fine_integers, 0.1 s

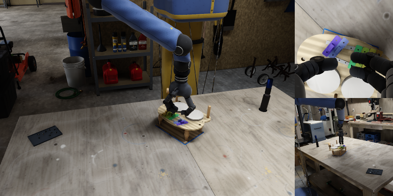R 667 -318 132, 0 1 -100, -73 -69 0, 22, tips 0 -23 158, 15 21 160, -15 22 160. Base. Camera 1607 -702 793, -84 20 -50, 23 97 0
66711,-31829,13241,-28809,12396,23,2200,0,-2276,15824,1517,2145,16040,-1517,2203,16031,0,0,0

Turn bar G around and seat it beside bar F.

66867,-31728,13284,-30022,9053,51,2179,0,-2232,15915,1517,2157,16032,-1517,2215,16023,2,-2,-1
